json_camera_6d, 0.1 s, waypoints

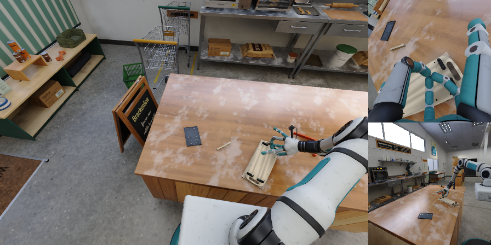R 512 130 957, -61 4 79, 52 78 35, 5, tips 0 -9 131, 104 -34 137, 7 8 132, -7 9 132, -103 -33 137. Base. Camera 900, 0 -62 -78
{"arm": {"position": [0.512, 0.130, 0.957], "rotation": [0.603, -0.625, 0.496, 0.517, 0.779, 0.354], "gripper": 0.005, "thumb": [0.000, -0.009, 0.131], "index": [0.104, -0.034, 0.137], "middle": [0.007, 0.008, 0.132], "ring": [-0.007, 0.009, 0.132], "little": [-0.103, -0.033, 0.137]}, "base": [0.000, 0.000, 0.000]}

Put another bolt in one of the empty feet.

{"arm": {"position": [0.510, 0.118, 0.974], "rotation": [0.603, -0.625, 0.496, 0.517, 0.779, 0.354], "gripper": 0.003, "thumb": [0.000, -0.009, 0.131], "index": [0.103, -0.034, 0.137], "middle": [0.005, 0.009, 0.132], "ring": [-0.005, 0.008, 0.131], "little": [-0.102, -0.033, 0.138]}, "base": [0.000, 0.001, 0.000]}
